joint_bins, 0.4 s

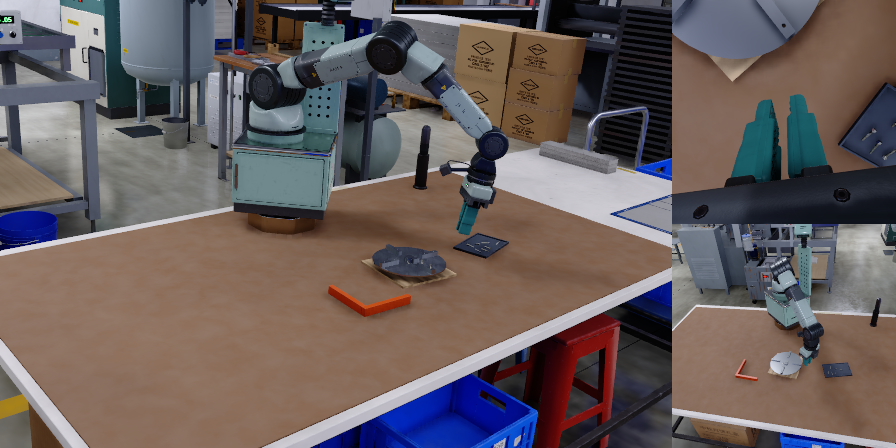R joints -56 62 24 78 -32 57 -9, 200 479 104, 3 -17 -98, -99 -17 0, 12. Camera 1976 261 739, -94 -5 -35, -8 99 7

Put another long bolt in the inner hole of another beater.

125 111 124 161 133 66 172 33
